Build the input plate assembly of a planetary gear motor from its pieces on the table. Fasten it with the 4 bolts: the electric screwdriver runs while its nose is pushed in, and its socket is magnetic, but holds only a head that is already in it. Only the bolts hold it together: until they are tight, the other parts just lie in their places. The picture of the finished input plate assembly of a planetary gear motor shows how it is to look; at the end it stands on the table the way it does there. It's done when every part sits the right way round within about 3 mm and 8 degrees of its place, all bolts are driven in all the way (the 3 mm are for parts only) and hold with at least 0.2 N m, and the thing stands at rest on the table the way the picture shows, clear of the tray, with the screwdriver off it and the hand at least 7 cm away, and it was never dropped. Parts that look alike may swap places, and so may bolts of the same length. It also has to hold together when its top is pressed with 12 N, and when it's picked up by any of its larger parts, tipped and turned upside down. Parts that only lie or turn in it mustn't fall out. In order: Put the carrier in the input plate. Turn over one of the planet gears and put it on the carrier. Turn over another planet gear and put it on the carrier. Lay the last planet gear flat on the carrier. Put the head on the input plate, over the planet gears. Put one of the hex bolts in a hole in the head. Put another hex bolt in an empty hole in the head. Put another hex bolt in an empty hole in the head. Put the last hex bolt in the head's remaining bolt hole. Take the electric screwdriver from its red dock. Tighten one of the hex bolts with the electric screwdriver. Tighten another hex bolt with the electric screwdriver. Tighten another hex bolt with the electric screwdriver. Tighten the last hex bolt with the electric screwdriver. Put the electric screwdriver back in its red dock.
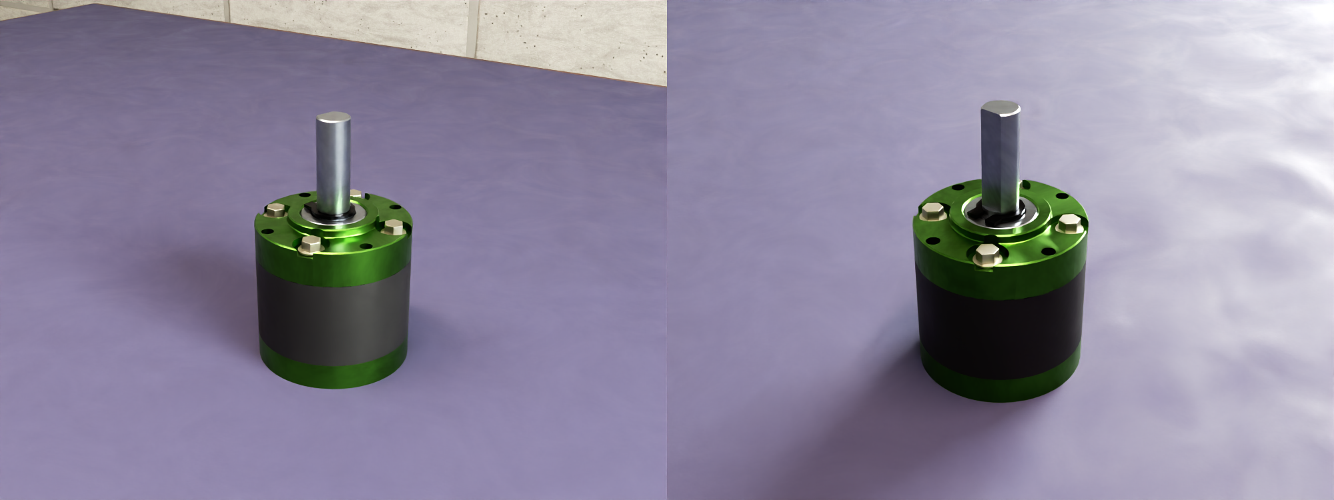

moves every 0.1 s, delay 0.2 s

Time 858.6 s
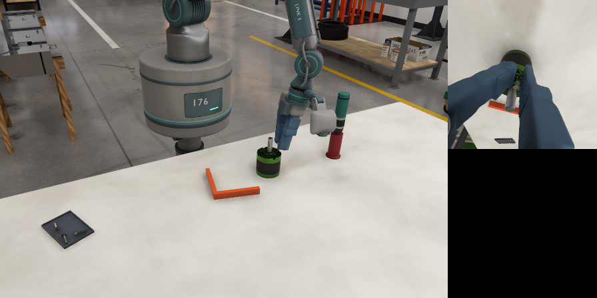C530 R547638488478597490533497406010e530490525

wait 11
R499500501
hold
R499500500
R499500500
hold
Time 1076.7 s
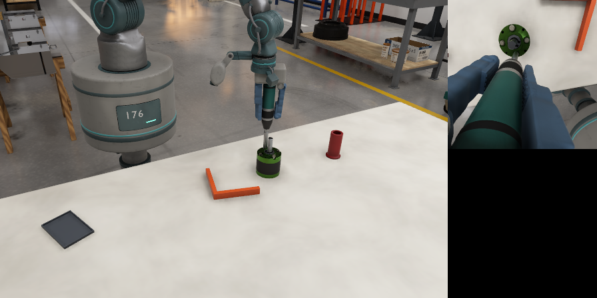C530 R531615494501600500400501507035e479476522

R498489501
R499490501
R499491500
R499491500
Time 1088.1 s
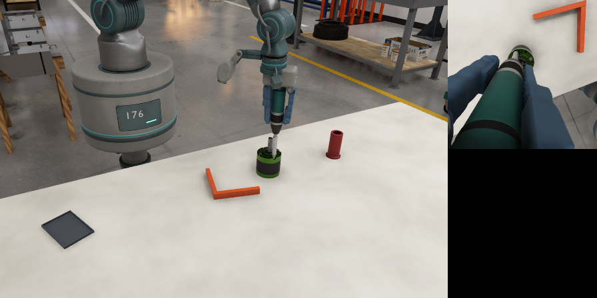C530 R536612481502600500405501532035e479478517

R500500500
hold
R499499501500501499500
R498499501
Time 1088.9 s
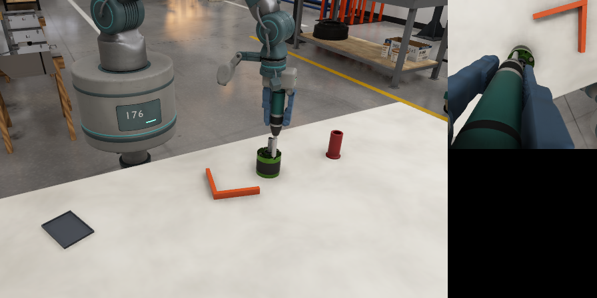C530 R535614481502600500405502532035e480479517

R499497500
hold
hold
hold
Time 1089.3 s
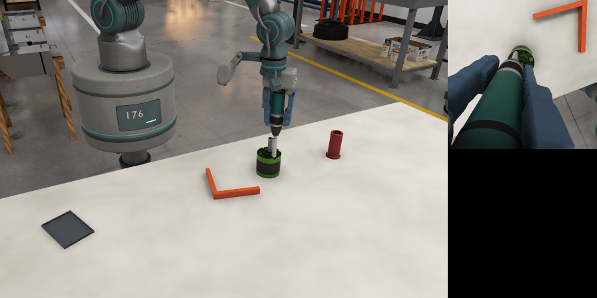C530 R536614481502600500405502532035e480479517

R499498501
hold
hold
hold
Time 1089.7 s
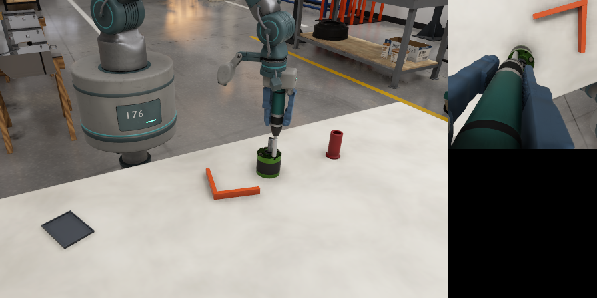C530 R536614481502600500405502532035e480479517

hold
hold
R499500501
R499501501
R499503501
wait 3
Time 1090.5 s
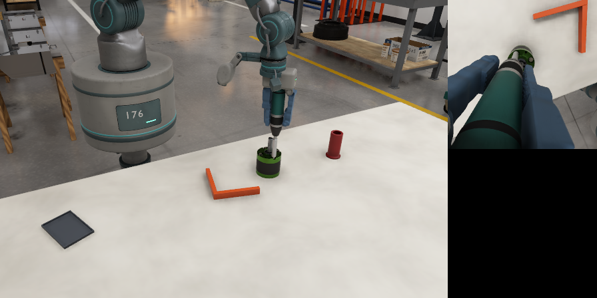C530 R536614481502600500405502532035e480479517

R499502501
hold
hold
hold
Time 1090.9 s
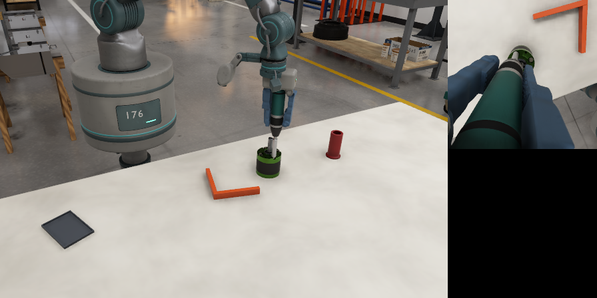C530 R536614481502600500405502532035e480480517

hold
R499502501
hold
hold
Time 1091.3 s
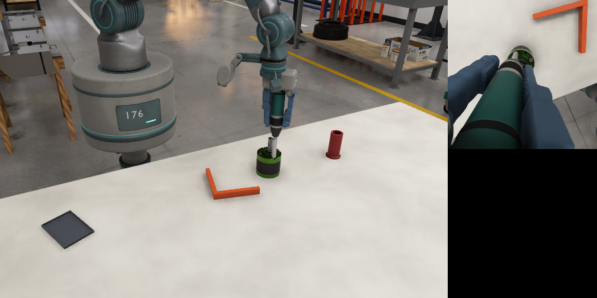C530 R535614481502600500405502532035e480480516

hold
hold
R499502501
hold
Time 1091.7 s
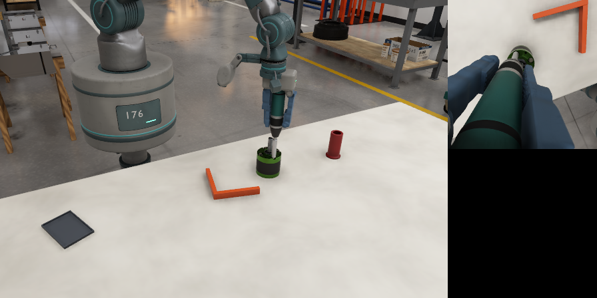C530 R535615481502600500405502532035e480480516

hold
hold
hold
hold
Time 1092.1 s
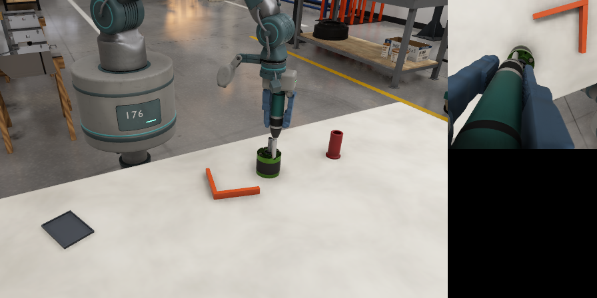C530 R535615481502600500405502532035e481480516

hold
hold
hold
hold
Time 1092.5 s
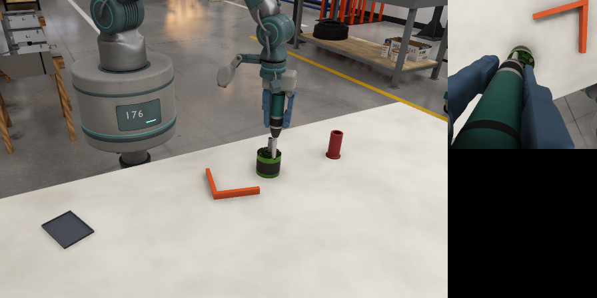C530 R535615481502600500405502532035e481480516

hold
R499501501
R498502502
R497503503
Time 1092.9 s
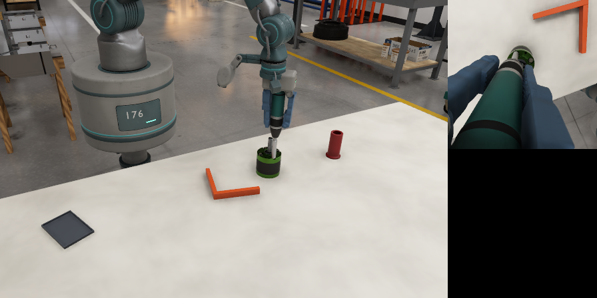C530 R535615481502600500405502532035e481480516

R496503503
R496503503
R496504503
hold
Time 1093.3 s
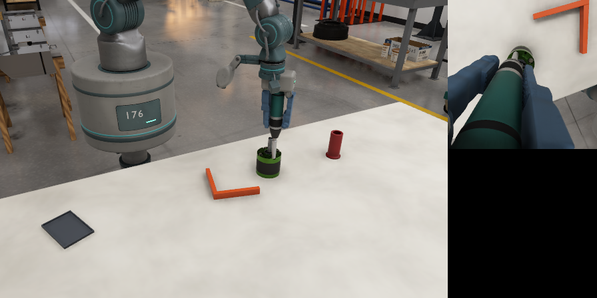C530 R535616481503600499405503532035e480480517

hold
R497504503
hold
R497504503
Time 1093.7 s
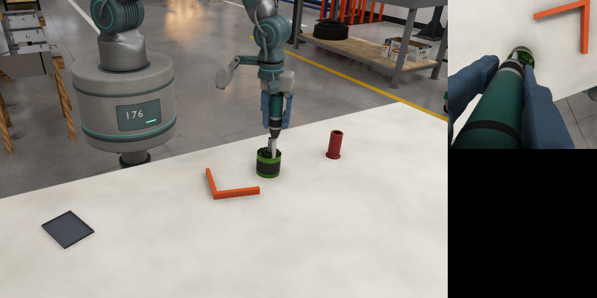C530 R535616482503600499405504532035e480480517

R497505502
R497506502
R496505503502501501500
hold
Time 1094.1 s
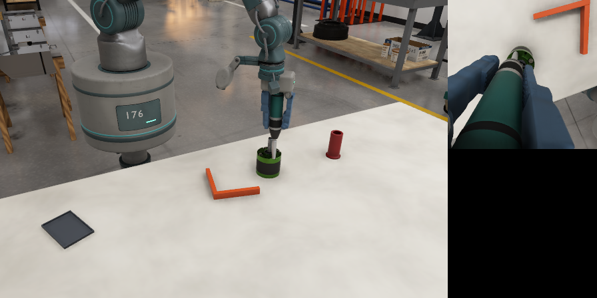C530 R535616482503600499405503531035e481480516

hold
hold
hold
hold
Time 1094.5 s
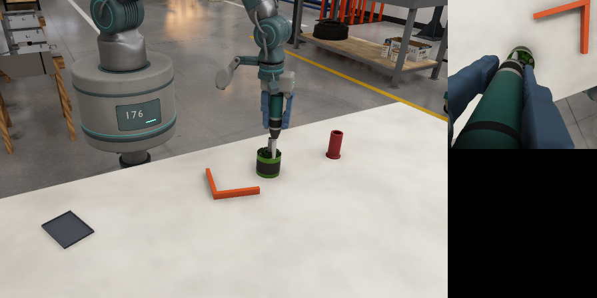C530 R535616482503600499405503532035e480480516

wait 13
R497504502
R498502502
R499500501
R500498500
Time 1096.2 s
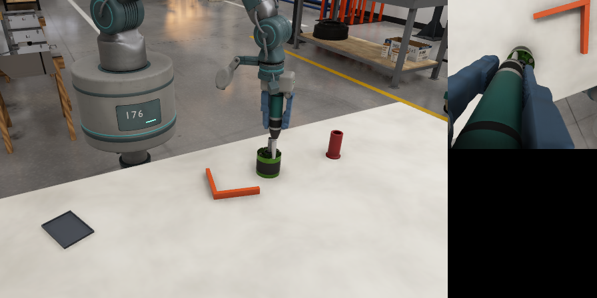C530 R535616482503600499405503532035e480480516

R500497500
R500495500
R500494501
R499492500
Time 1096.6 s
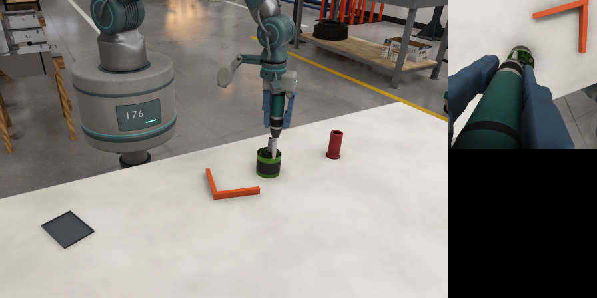C530 R535615481501600500405501532035e481480516

R499489500
R499488500
R498490501
R499492501
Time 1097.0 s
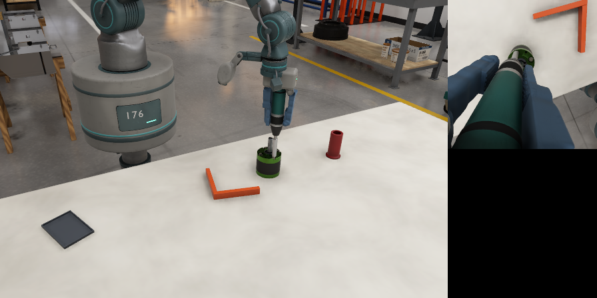C530 R536613481502600500405501532035e480479517

R499493501
hold
hold
hold
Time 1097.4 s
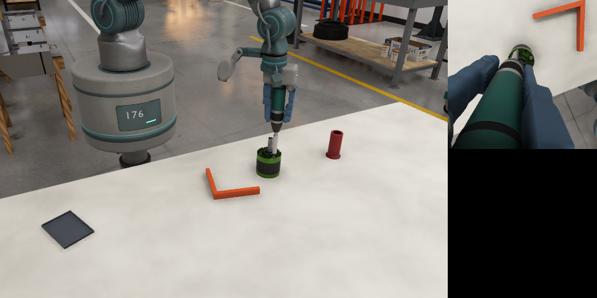C530 R536611481502600500405501532035e479478517

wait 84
R499497501
R503493503
R509489507500499499500
R519488512500497499500
R528491517500496500500
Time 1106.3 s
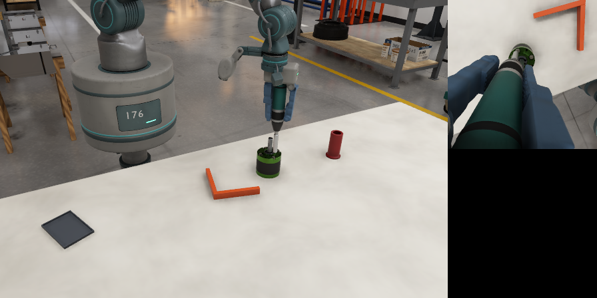C530 R537610482502600500405501532035e479478518

R537492522500495500500
R542492524500494499500
R544491526500492499500
R545492525500492499500
